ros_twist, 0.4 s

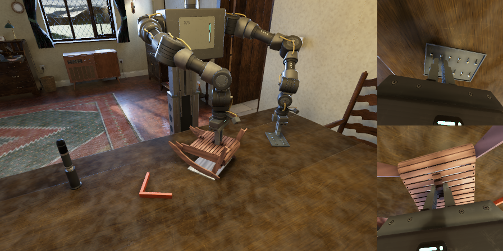R 586 -109 142, 0 0 -100, 54 -84 0, 17. L 498 349 29, -1 0 -100, 87 -49 0, 10. Base. Camera 1287 -552 657, -81 34 -47, 40 92 -2

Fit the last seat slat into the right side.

right_twist: {linear: {x: 0.000, y: -0.002, z: 0.000}, angular: {x: 0.00, y: 0.00, z: 0.00}}
right_gripper: {position: 0.032}
left_twist: {linear: {x: 0.000, y: 0.000, z: -0.001}, angular: {x: 0.00, y: 0.00, z: 0.00}}
left_gripper: {position: 0.010}
cmd_vel: {linear: {x: 0.000, y: 0.000}, angular: {z: 0.000}}
